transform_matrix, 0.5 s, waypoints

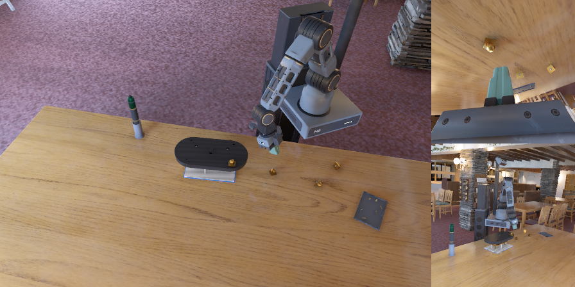R 252 -315 121, 23 28 -93, -49 86 14, 0. Base. Camera 969 -854 1088, -63 25 -73, 35 94 1
matrix: -0.838 -0.495 0.231 0.252 -0.430 0.858 0.280 -0.315 -0.336 0.135 -0.932 0.121; gripper: 0.000
base: 0.000 0.000 0.000

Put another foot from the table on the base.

matrix: -0.558 -0.818 0.137 0.255 -0.787 0.574 0.224 -0.314 -0.262 0.017 -0.965 0.109; gripper: 0.015
